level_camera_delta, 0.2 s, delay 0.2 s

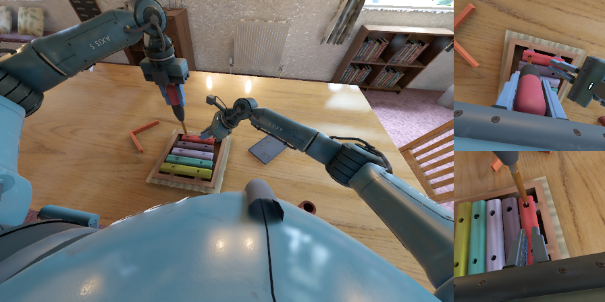R -90 432 404, -70 70 12, 18 0 98, 10. L -163 289 418, 1 100 0, 99 -1 -17, 35. Base. Camera 497, 0 80 60, 100 0 0

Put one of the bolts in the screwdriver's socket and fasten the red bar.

R499512499500500500501 L500503499500501501465
